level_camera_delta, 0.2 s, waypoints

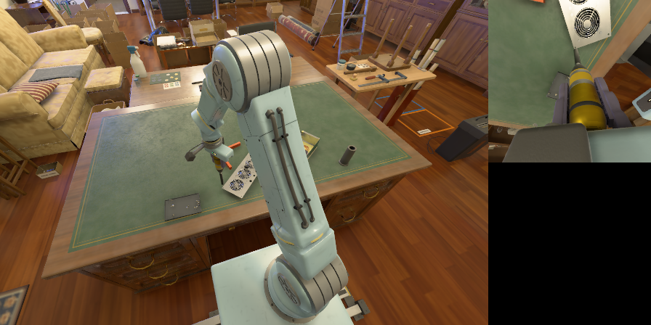R -108 566 492, 1 100 -1, 80 -1 -59, 33. Base. Camera 1524, 0 76 65, 100 0 0

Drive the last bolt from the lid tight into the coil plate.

R501497500500500500467 B500500500
